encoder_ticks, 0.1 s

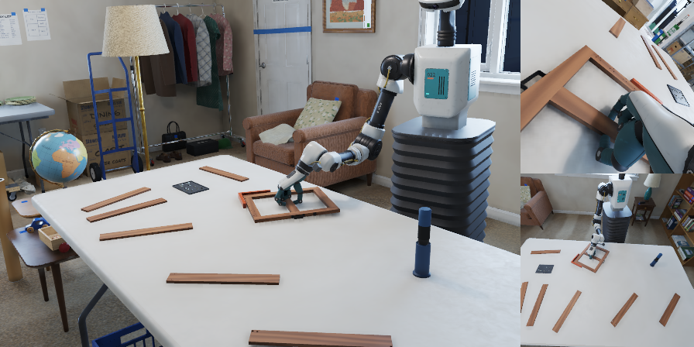R joints 6 16 93 -10 -69 45, 465 -395 0, 0 0 -100, 75 -66 1, 13, tips 16 27 107, 17 66 108, 6 45 63, -10 43 56, -22 42 51. Torso joints 347. Base. Camera 1948 684 692, -74 -61 -29, -62 78 -4
2121,2232,3101,1939,1259,2565,13,16,27,107,17,66,108,6,45,63,-10,43,56,-22,42,51,347,0,0,2048

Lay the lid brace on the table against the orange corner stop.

2122,2229,3096,1936,1264,2566,0,17,37,104,19,56,103,6,45,64,-10,43,56,-21,41,52,347,0,0,2048
